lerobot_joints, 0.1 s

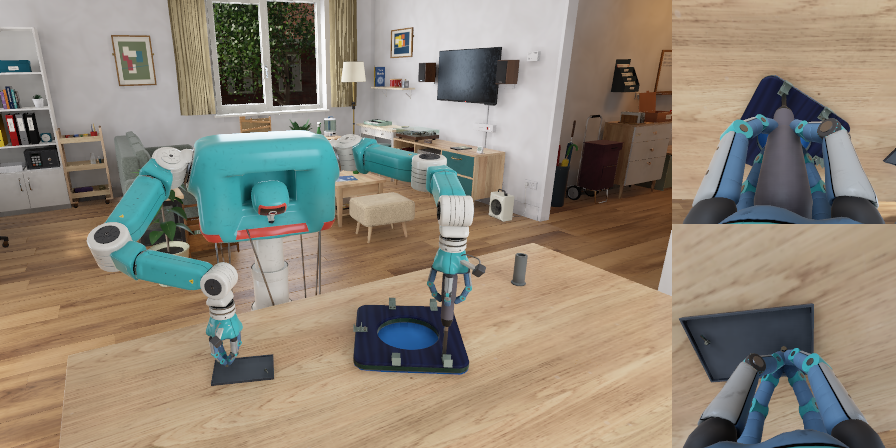R joints 54 40 -68 93 64 -81 -148, 443 -183 32, 0 0 -100, -87 -50 0, 0, tips 0 -4 123, 5 0 123, 0 6 123, -6 0 123. L joints 78 45 -73 52 -90 86 -12, 605 323 193, -1 0 -100, 82 -57 -1, 22, tips 0 17 122, 18 0 122, 0 -18 122, -17 0 122. Torso joints 474. Base. Camera 1446 -210 703, -91 28 -32, 30 95 -2
{"right_j1.pos": 53.9, "right_j2.pos": 39.6, "right_j3.pos": -68.3, "right_j4.pos": 92.8, "right_j5.pos": 64.2, "right_j6.pos": -81.0, "right_j7.pos": -147.8, "right_grip.pos": 0, "right_thumb_x.pos": 0.0, "right_thumb_y.pos": -3.8, "right_thumb_z.pos": 122.9, "right_index_x.pos": 5.0, "right_index_y.pos": 0.0, "right_index_z.pos": 123.1, "right_middle_x.pos": 0.0, "right_middle_y.pos": 5.6, "right_middle_z.pos": 123.5, "right_ring_x.pos": -6.4, "right_ring_y.pos": 0.0, "right_ring_z.pos": 123.4, "left_j1.pos": 78.4, "left_j2.pos": 44.6, "left_j3.pos": -72.5, "left_j4.pos": 52.0, "left_j5.pos": -89.9, "left_j6.pos": 86.0, "left_j7.pos": -12.4, "left_grip.pos": 17, "left_thumb_x.pos": 0.0, "left_thumb_y.pos": 17.4, "left_thumb_z.pos": 122.1, "left_index_x.pos": 17.9, "left_index_y.pos": 0.0, "left_index_z.pos": 122.3, "left_middle_x.pos": 0.0, "left_middle_y.pos": -17.7, "left_middle_z.pos": 122.3, "left_ring_x.pos": -17.2, "left_ring_y.pos": 0.0, "left_ring_z.pos": 122.3, "t1.pos": 474.5, "forward.pos": 0.0, "left.pos": 0.0, "turn_left.pos": 0.0}

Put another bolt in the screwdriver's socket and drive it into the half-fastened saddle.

{"right_j1.pos": 54.8, "right_j2.pos": 40.5, "right_j3.pos": -67.6, "right_j4.pos": 94.4, "right_j5.pos": 65.3, "right_j6.pos": -82.4, "right_j7.pos": -147.3, "right_grip.pos": 0, "right_thumb_x.pos": 0.0, "right_thumb_y.pos": 18.8, "right_thumb_z.pos": 106.1, "right_index_x.pos": -25.4, "right_index_y.pos": 0.0, "right_index_z.pos": 96.6, "right_middle_x.pos": 0.0, "right_middle_y.pos": -25.9, "right_middle_z.pos": 96.8, "right_ring_x.pos": 25.0, "right_ring_y.pos": 0.0, "right_ring_z.pos": 96.8, "left_j1.pos": 78.3, "left_j2.pos": 44.3, "left_j3.pos": -72.6, "left_j4.pos": 51.6, "left_j5.pos": -90.0, "left_j6.pos": 85.9, "left_j7.pos": -12.5, "left_grip.pos": 5, "left_thumb_x.pos": 0.0, "left_thumb_y.pos": -12.6, "left_thumb_z.pos": 99.1, "left_index_x.pos": -24.1, "left_index_y.pos": -3.0, "left_index_z.pos": 82.3, "left_middle_x.pos": 1.0, "left_middle_y.pos": 25.3, "left_middle_z.pos": 79.3, "left_ring_x.pos": 23.8, "left_ring_y.pos": -3.0, "left_ring_z.pos": 83.3, "t1.pos": 474.6, "forward.pos": 0.0, "left.pos": 0.0, "turn_left.pos": 0.0}
